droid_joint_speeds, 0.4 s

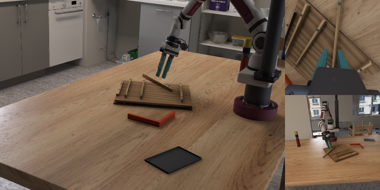R joints 12 40 102 19 43 -17, 437 -20 70, 14 28 -95, -49 -81 -32, 23. Camera -309 1556 567, 44 -84 -32, -87 -49 6

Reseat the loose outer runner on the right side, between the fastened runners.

[-0.39, 0.02, -0.08, -1.05, 0.10, 1.19, 0.72]
